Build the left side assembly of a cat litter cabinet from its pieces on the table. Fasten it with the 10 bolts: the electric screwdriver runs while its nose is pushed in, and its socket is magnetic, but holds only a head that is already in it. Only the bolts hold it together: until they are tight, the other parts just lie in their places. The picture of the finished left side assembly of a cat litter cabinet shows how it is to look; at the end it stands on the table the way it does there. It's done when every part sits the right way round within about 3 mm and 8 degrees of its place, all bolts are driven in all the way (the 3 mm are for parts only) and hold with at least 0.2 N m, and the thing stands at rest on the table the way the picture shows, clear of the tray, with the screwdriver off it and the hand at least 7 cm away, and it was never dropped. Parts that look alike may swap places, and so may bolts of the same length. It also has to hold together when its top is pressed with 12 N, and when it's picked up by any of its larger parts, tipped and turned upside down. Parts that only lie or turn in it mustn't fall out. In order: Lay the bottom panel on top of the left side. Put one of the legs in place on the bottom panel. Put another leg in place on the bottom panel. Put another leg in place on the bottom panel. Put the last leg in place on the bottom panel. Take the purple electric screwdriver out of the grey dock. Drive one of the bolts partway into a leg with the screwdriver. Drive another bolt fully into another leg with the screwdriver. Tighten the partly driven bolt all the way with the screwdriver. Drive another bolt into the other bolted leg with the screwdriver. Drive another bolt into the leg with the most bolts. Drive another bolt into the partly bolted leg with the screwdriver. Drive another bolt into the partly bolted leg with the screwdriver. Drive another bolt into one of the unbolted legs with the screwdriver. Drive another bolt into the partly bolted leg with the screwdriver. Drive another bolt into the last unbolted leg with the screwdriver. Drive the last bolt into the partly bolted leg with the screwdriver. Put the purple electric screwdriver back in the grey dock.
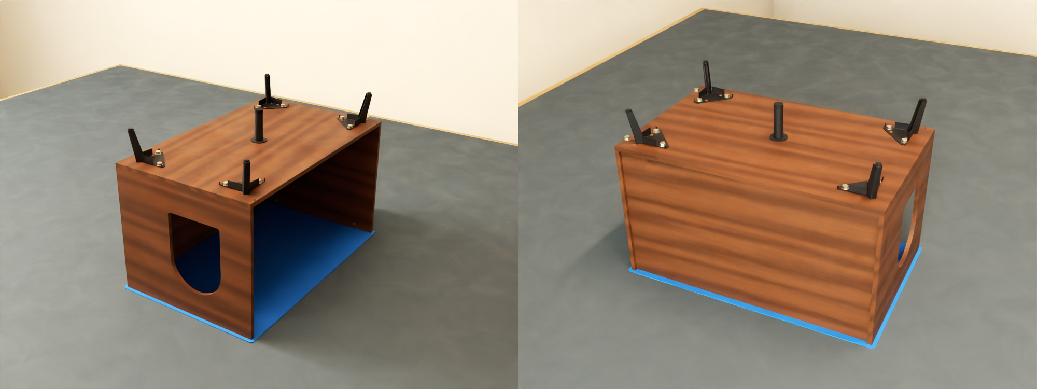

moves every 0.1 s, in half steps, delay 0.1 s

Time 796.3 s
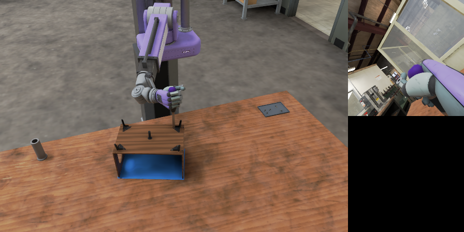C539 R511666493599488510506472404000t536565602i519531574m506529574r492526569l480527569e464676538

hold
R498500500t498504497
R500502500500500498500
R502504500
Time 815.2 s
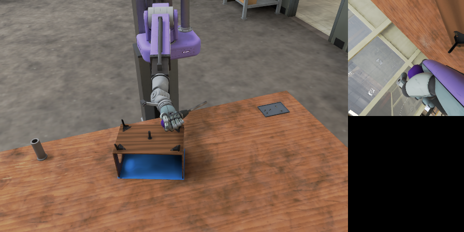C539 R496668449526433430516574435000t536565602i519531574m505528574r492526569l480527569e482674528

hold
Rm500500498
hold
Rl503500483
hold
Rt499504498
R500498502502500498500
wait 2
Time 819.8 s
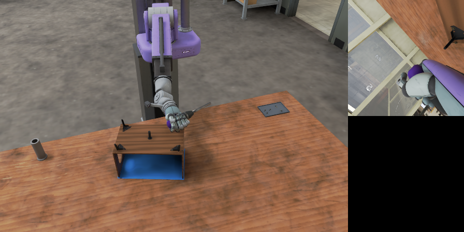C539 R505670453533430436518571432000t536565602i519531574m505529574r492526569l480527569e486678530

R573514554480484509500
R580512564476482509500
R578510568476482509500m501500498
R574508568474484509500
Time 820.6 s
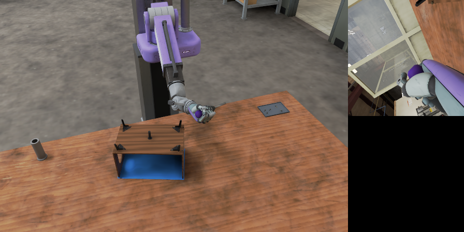C539 R537675481553420472527548416000t536565602i519531574m506529574r492526569l480527569e501693543

R580510570474484509500l503500484
R580510568475484511500
R582512566475484511500
R582512564477482511500t498504498m500500499l503500484
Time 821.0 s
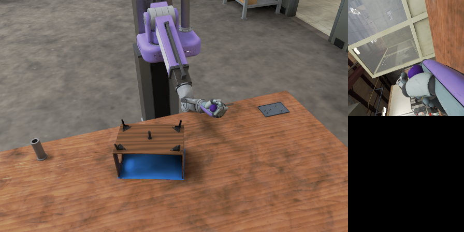C539 R554678495560421492533534412000t536565602i519531573m506529574r492526569l480527569e511698547

R584512563477482511500
R586514565477482511500
R584514565477482511500i501499492
R582514570476484509500
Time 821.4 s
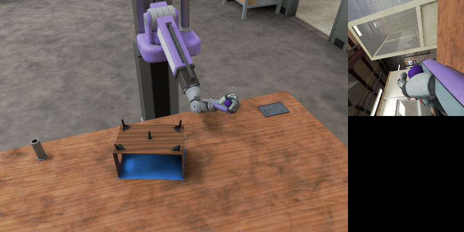C539 R572682509565425512541522412000t536565602i519531574m506529574r492526569l480527569e521702550

R580512572476484509500m499500499
R580510572476484509500
R582508572474484509500
R582508572474484509500l502500485
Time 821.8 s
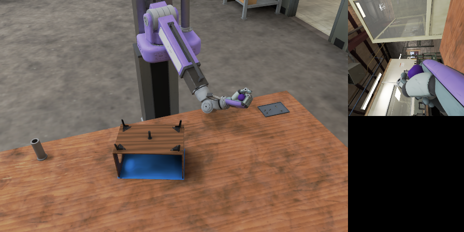C539 R589684524567432531550510414000t536565602i519531574m505529574r492526569l480527569e532705554

R582510572474484509500
R582512570474484509500
R584512569472484510500m501500499
R586510565473484512500i500500491l503500485
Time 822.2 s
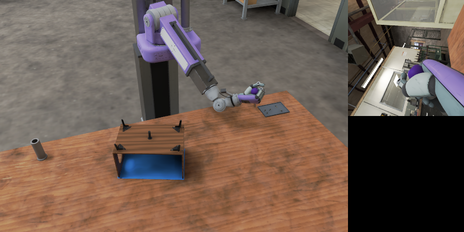C539 R606688540566443549558498419000t536565602i519531574m505529574r492526569l480527569e545707556

R586510561475484511500
R583510559474486509500
R586512561474486509500
R588514565472484510500i501499492
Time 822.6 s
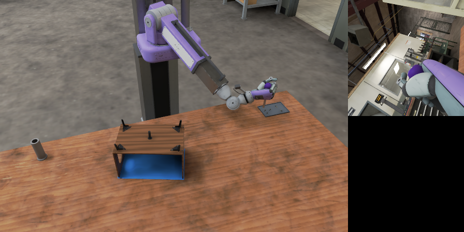C539 R622691551564455563566489426000t536565602i519532573m506529574r492526569l480527569e556707557

R586514567472484510500
R582512566472486510500
R578510562472488510500r500503484
R573510556474488507500
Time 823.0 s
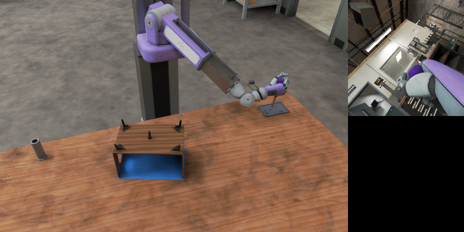C539 R641695567557474577575479437000t536565602i519532573m506529574r492526569l480527569e575706561

R563512551478490507500
R551516543482492505500t499503498l503501485
R534518532486494505500m499500499
R521520519490496503500
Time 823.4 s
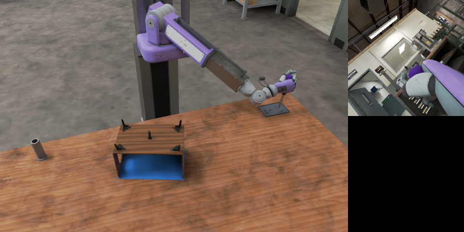C539 R652699576553485584579474445000t536565602i519532573m506529574r492526569l480527569e586707563

R508518508
R500514502
R498506500498500502500
R498500500
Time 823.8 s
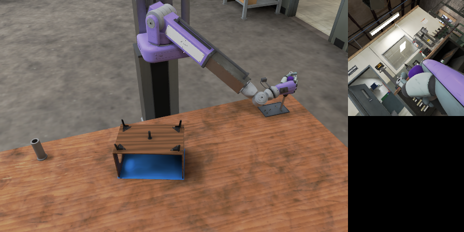C539 R653703577552487584580473446000t536565601i519532573m505529574r492526569l480527569e587709563

R498496500496500502500
Rm501500499
hold
hold
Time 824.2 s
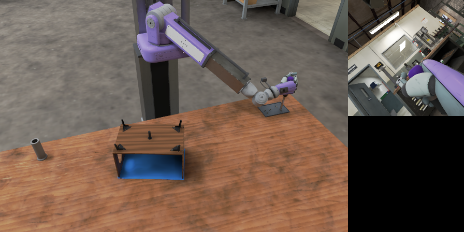C539 R654703577552488584580473447000t536565602i519532574m505529574r491526569l480527569e587709563

Ri502498492
hold
hold
hold
Rt498504498
Ri501499492
Rr499503483
Rm499500498
Ri500499492
hold
Rt497504498
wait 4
Rm501500499r500503484
hold
hold
Ri501498492l502500486
hold
hold
hold
Rl503501486
hold
hold
R498498502498500498500m499500498
R498498502498500496500r500503483
hold
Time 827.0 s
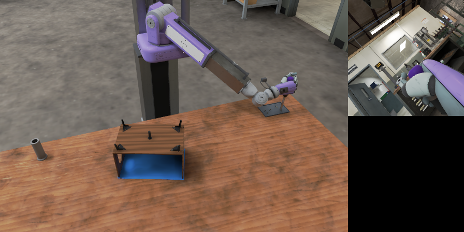C539 R654703577552488584580472447000t536565602i519531574m505529574r492526569l480527569e587710563

R496496502498500496500l503500485
R494496502498500496500
R494496500498500496500t498505498i502499492
hold
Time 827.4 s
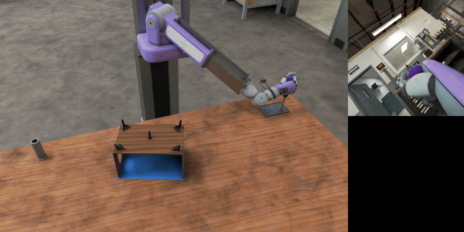C539 R653703577552487584579469447000t536565602i519531574m505529574r492526569l480527569e587710563

R498498500m501500499
hold
R500498502
Rt498505497
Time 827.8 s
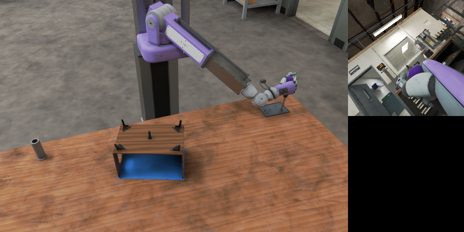C539 R653703577552487584579469447000t536565602i519531574m506529574r492526569l480527569e588711563

R498498500
Ri501499492
R498498500
hold
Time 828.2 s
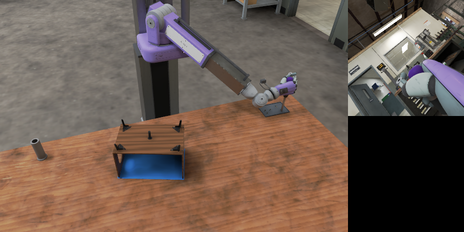C539 R653704577552487585579469447000t536565602i519531574m506529574r492526569l480527569e588711563

R498500502
Rm499500499
R498496500
R498496500
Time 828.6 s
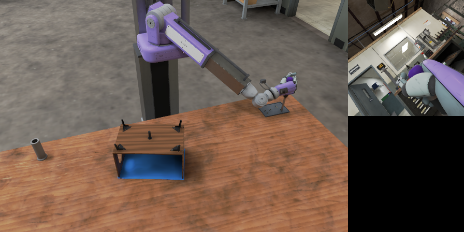C539 R653704577552488585579469447000t536565602i519531574m505529574r492526569l480527569e588711563

Rt498505496
Ri500499492
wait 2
Rt498504498
Rm501500499
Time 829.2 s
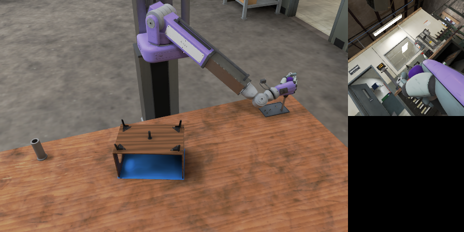C539 R653704577552487585579469447000t536566601i519532574m505529574r492526569l480527569e588711563

hold
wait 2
R498498500500500500500t498503498i501498492
hold
R496500502500498500500
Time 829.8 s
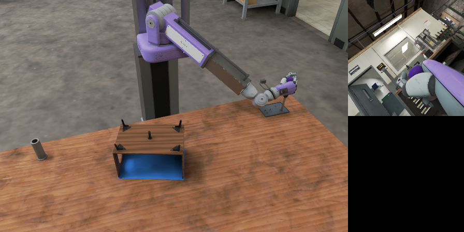C539 R653704577552487584579469447000t536566601i519531574m506529574r492526569l480527569e588711563

R492500506t498503499r500503484
R486500509500494500500
R481498511500492500500m499500498
R479498511500490500500
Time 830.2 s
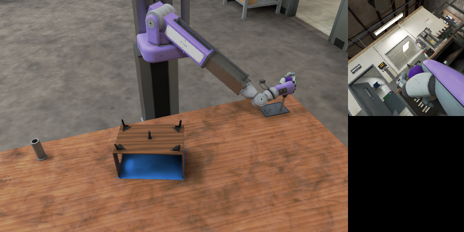C539 R651704579549487586581468450000t536565602i519531574m506529574r492526569l480527569e587711563

R477498513500490500500
R475498513500490500500
R475498511500490500500t498504498
R475498511500490500500
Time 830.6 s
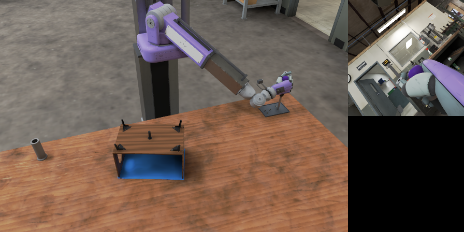C539 R646704581543487590584468456000t536565602i519531574m505529574r492526569l480527569e584711562

R475498511502490500500
R475498511502488500500
R475498511500488500500m501500499
R474498509500488500500
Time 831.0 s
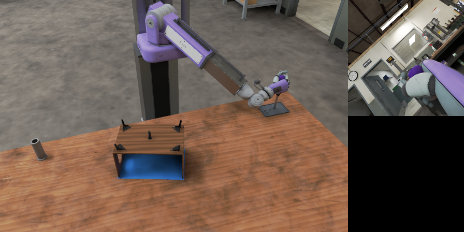C539 R641704584536487593587468462000t536565602i519531574m505529574r492526569l480527569e582711562

R474498509500490500500i501499492
R474498507500490500500
R472498508500488500500
R472498508500486500500l504501485
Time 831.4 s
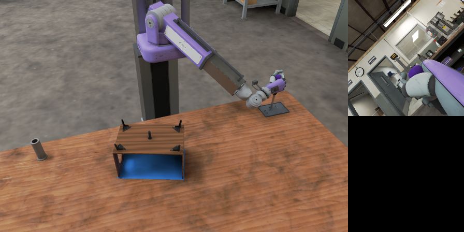C539 R636704586528487595590468469000t536565602i519531574m506529574r492526569l480527569e580711561

R472498506500488500500
R472498506500488500500
R472498506500488500500l503500485
R474498505500486500500
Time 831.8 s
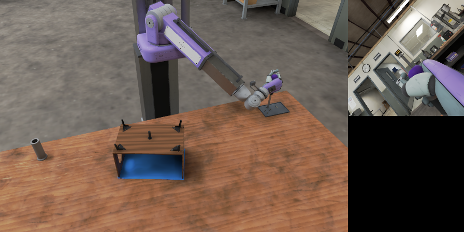C539 R630704587520487597592468477000t536565602i519531574m506529574r492526569l480527569e578711559

R472498504500486500500t498505498m499500499
R472498502500488500500
R472498502500488500500l503500485
R474498501500488500500
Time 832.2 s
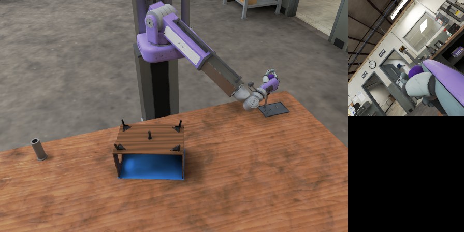C539 R624704587511487599594468485000t536565603i519531574m505529574r492526569l480527569e576711557

R474498499500488500500
R478498499500490500500t498505497
R484498499
R490500501500496500500
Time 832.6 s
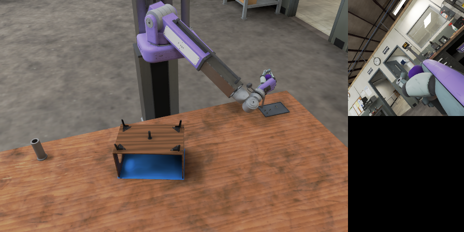C539 R620704587505487599594468491000t536565603i519531574m505529574r492526569l480527569e575711556

Rm501500498l502500485
R498498500
Rt497505496
Rl503500485
hold
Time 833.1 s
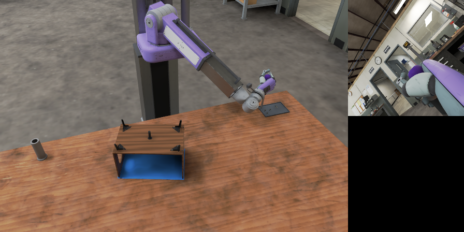C539 R620704587504487599594468492000t536566601i519531574m506529574r492526569l480527569e575711555

hold
Rt498504498
hold
hold
Rm499500499
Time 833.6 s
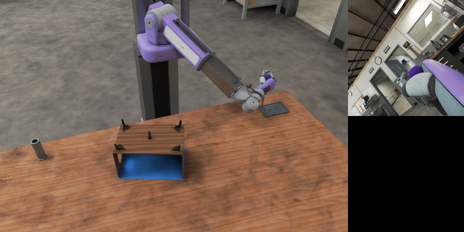C539 R620704587504487599594468492000t536566601i519531574m506529574r492526569l480527569e575711555

hold
Rr499503483
Rt498503498
hold
Rt498503499
hold
Rm501500499
hold
hold
Rr500503483
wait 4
Rl504501485
Rm499500498
hold
Rt498504497i502499492l503500485
hold
hold
Rl503500485
R498494500
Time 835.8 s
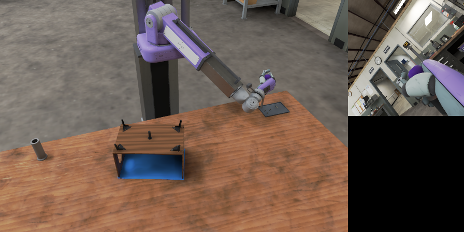C539 R620704587504487599595468492000t536566601i519531574m505529574r492526569l480527569e575711555

R498482500i501499492m501500499
R502476496500502504500
R510478491500504508500t499504498
R519488485501508516500
